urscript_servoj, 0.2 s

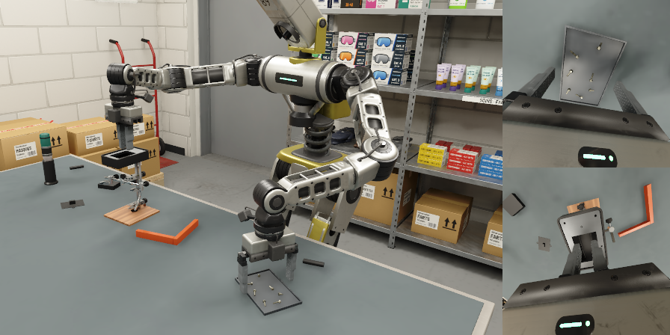R joints 82 32 -71 66 -102 101 17, 562 -226 228, 0 0 -100, -26 96 0, 20. L joints 52 44 -60 68 -115 82 -86, 509 344 29, 0 0 -100, -97 25 0, 110. Torso joints 423. Base. Camera 1102 949 595, -63 -71 -33, -75 66 2
servoj([1.4360, 0.5504, -1.2398, 1.1524, -1.7806, 1.7577, 0.2980]) # right
rq_move(209) # right
servoj([0.9095, 0.7710, -1.0449, 1.1885, -2.0074, 1.4289, -1.4956]) # left
rq_move(0) # left
set_torso([0.423])
set_base([0.000, 0.000, 0.0000])

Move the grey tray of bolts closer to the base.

servoj([0.9046, 0.7672, -1.0473, 1.1808, -2.0103, 1.4181, -1.4980]) # left
set_base([0.000, 0.000, 0.0002])
